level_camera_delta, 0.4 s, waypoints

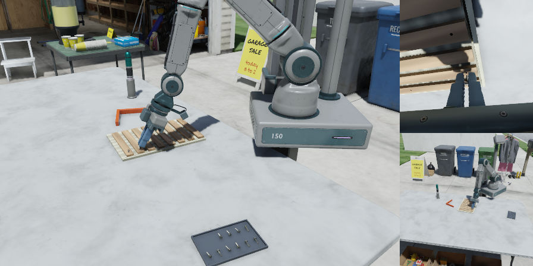R -194 516 969, -47 87 -13, 35 5 -93, 6. Base. Camera 556, 0 44 90, 100 0 0

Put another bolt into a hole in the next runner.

R500504499505501502494
